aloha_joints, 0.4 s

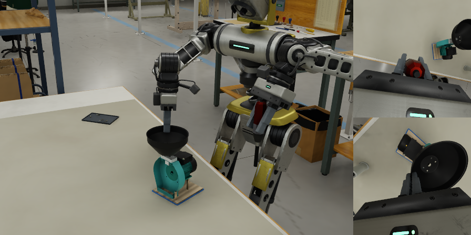R joints 70 -6 -52 64 49 -107 91, 519 44 213, 9 5 -99, 61 79 10, 3. L joints 86 78 -71 111 86 -78 18, 468 348 304, 46 -12 -88, -26 -97 0, 30. Torso joints 418. Base. Camera 1278 920 724, -62 -68 -38, -74 67 1
[1.509, 1.369, -1.238, 1.945, 1.500, -1.356, 0.322, 0.27, 1.214, -0.097, -0.909, 1.121, 0.850, -1.875, 1.595, 0.03, 0.418, 0.000, 0.000, 0.000]

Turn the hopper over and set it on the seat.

[1.508, 1.372, -1.238, 1.949, 1.498, -1.353, 0.324, 0.00, 1.194, -0.077, -0.954, 1.139, 0.875, -1.836, 1.617, 0.00, 0.419, 0.000, 0.000, 0.000]
